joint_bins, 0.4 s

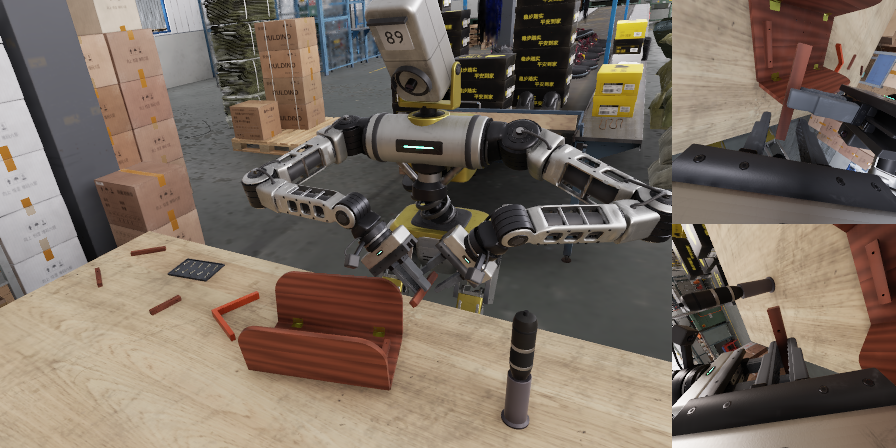R joints 77 24 -86 106 -95 47 -99, 389 105 936, 2 71 -70, -2 -70 -71, 12. L joints 50 64 -55 124 -75 62 46, 351 118 936, -2 -71 -71, -2 -71 71, 36. Torso joints 384. Base. Camera 1119 385 1462, -76 -49 -43, -50 86 -10

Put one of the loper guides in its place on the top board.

128 128 128 128 128 128 128 0 134 144 139 127 148 141 119 84 128 128 128 128
